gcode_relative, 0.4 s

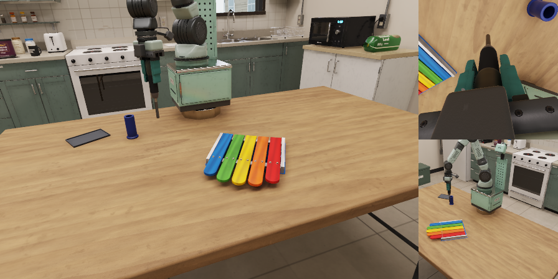R 270 -245 249, 1 0 -100, -83 -56 -1, 34. Camera 1168 -337 431, -86 28 -43, 32 95 -4

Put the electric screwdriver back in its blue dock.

G91 G1 X-65.7 Y-63.1 Z10.3 A0.0 B0.3 C-4.0 S24.2
